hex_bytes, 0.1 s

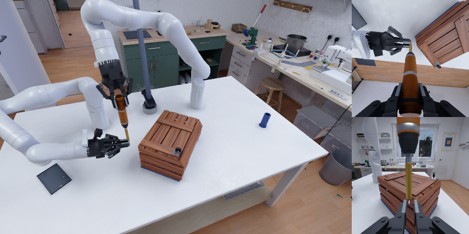R -217 623 552, 92 15 35, 36 0 -93, 12. L -197 403 561, 23 88 -42, 88 0 48, 31. Camera 807, 2 64 77, 100 -3 0

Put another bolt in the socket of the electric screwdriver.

800800800800800800DC07E08207AB800800800FCC
